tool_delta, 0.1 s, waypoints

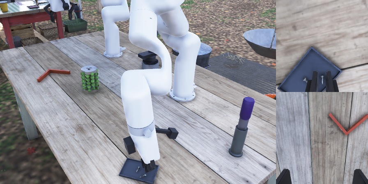R -420 354 1397, 0 100 0, -81 0 -58, 89. L 27 588 565, 13 99 6, 37 0 -93, 12. Camera 644, 0 51 86, 100 0 0

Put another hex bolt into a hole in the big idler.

R500500499500501500500 L496500526500500499500
